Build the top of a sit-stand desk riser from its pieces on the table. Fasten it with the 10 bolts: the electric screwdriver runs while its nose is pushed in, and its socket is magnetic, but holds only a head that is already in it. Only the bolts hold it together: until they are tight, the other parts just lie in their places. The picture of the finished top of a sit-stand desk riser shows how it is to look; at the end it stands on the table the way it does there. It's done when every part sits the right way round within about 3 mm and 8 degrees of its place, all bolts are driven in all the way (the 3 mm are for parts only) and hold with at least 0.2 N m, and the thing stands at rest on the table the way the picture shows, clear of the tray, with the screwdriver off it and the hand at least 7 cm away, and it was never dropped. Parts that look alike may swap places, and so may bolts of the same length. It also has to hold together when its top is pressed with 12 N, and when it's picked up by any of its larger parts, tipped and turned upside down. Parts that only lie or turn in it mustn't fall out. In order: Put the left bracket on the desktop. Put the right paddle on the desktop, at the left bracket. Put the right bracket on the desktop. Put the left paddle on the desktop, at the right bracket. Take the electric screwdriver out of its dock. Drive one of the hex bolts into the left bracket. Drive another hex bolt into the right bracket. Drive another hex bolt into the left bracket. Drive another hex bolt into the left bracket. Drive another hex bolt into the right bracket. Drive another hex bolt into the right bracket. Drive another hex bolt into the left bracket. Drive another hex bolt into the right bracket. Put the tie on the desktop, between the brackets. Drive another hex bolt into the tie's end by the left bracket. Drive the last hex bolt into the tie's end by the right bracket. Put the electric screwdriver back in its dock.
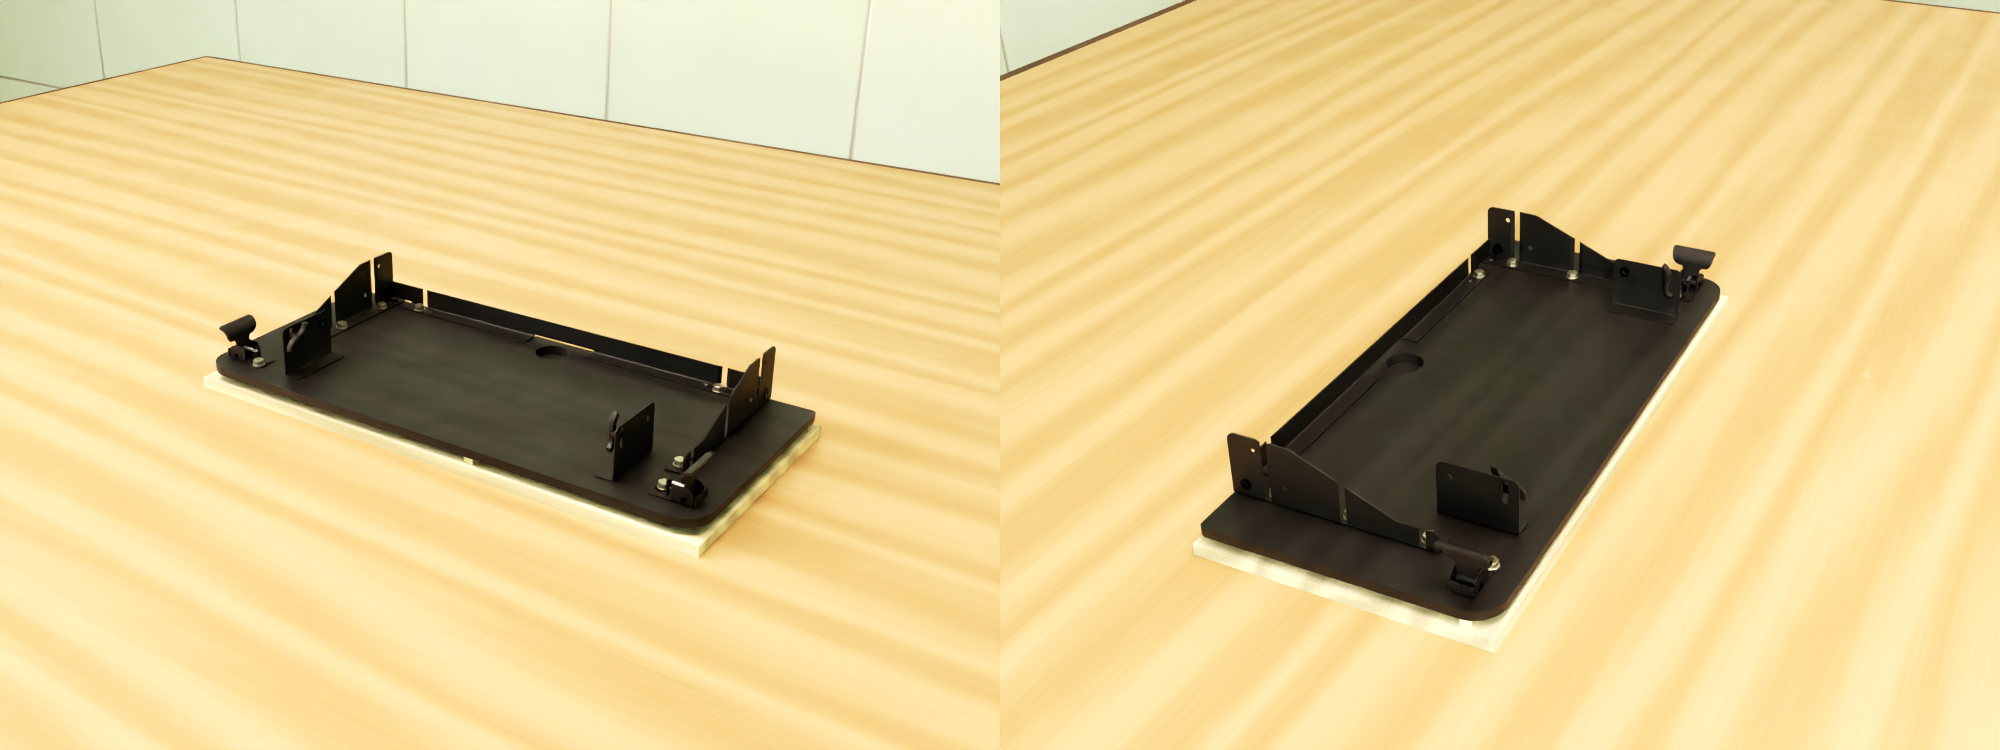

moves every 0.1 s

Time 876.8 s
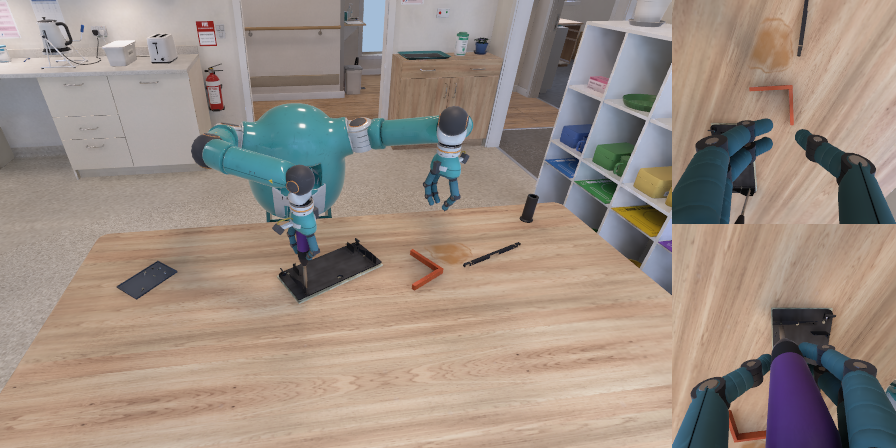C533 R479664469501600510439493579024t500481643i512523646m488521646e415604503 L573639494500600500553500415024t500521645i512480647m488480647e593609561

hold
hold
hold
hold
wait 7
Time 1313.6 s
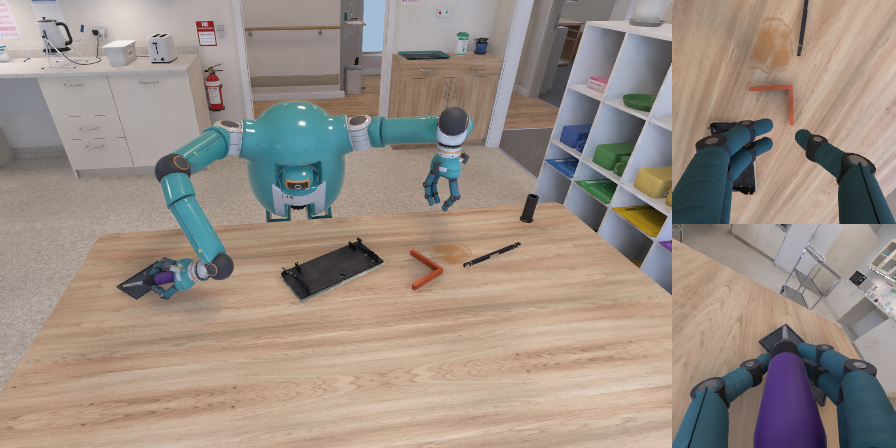C533 R370690469411540521495445583024t500480644i512522645m488520646e387619502 L573639494500600500553500415024t500521645i512480647m488480647e593609561

R497501501
hold
hold
R500499500m500479492
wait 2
Rm500480492
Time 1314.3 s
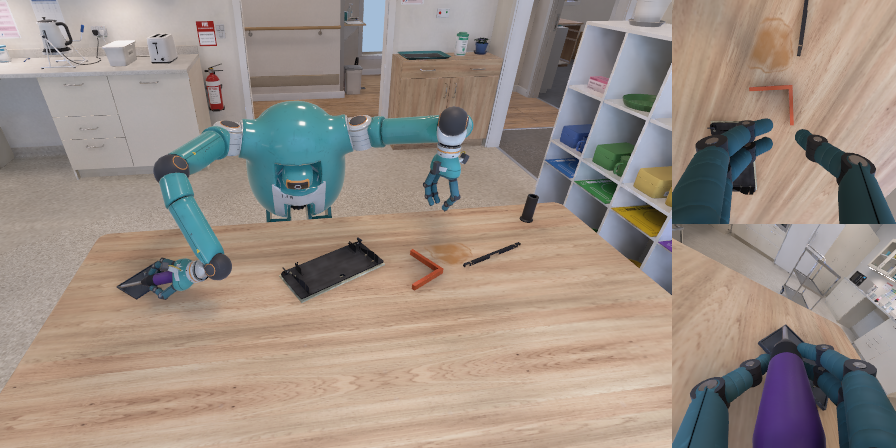C533 R370690469411540521495445583024t500480644i512522645m488520646e386619502 L573639494500600500553500415024t500521645i512480647m488480647e593609561

hold
hold
hold
hold
Ri500476490
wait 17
R500500500
R499500500500500499500
R499500501
R498500501
R498500501
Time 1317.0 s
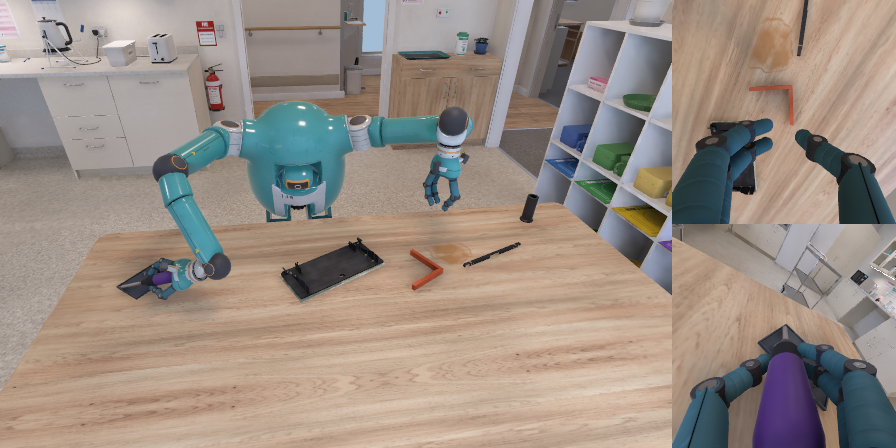C533 R369691469411541521494445583024t500480644i512522645m488520646e386619502 L573639494500600500553500415024t500521645i512480647m488480647e593609561

R498500502
R498499502499501500500
R497499501498501500500
R498499501496502501500
